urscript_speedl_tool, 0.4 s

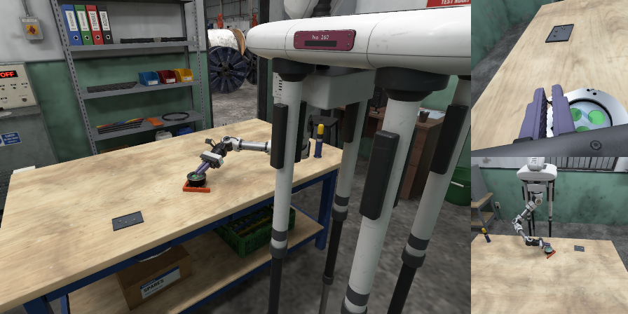R -187 587 1102, -61 35 -71, -76 2 65, 8. Base. Camera 678, -1 42 91, 100 2 0

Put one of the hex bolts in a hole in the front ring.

speedl(in_tool([-0.015, 0.003, 0.015, -0.02, 0.00, 0.01]), a=5)
rq_move(255)
set_base([0.000, 0.000, 0.000])
